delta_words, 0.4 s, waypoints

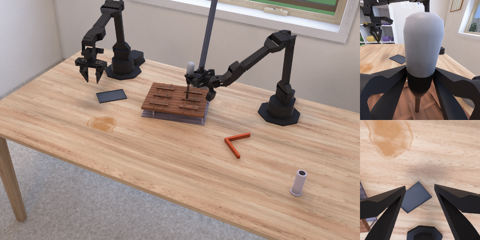R -389 929 1577, 0 100 0, -97 0 24, 48. L 81 887 1589, -78 22 59, 60 2 80, 36. Camera 1085, 2 59 81, 100 -4 0

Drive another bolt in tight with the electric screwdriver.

R right 0 tipaway 0 close 1 L up 5 away 1 tipaway 0 close 10
